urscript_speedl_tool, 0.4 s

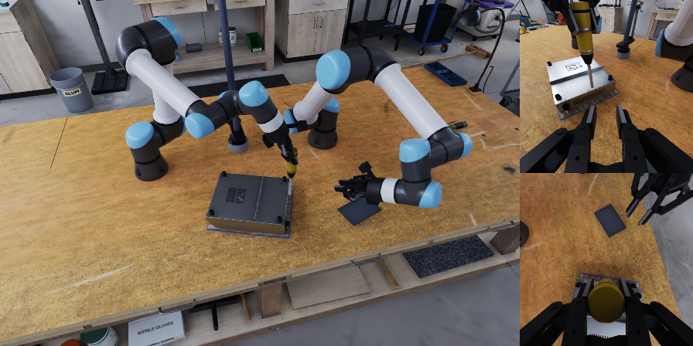R 99 712 836, 47 88 2, 3 1 -100, 36. L 272 789 763, -70 43 56, 62 0 78, 28. Camera 999, -1 69 73, 100 2 0

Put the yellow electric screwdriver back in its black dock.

speedl(in_tool([0.181, -0.074, 0.035, -0.13, -0.01, 0.26]), a=5) # right
rq_move(177) # right
speedl(in_tool([0.148, 0.166, -0.017, 0.24, 0.21, -0.11]), a=5) # left
rq_move(62) # left
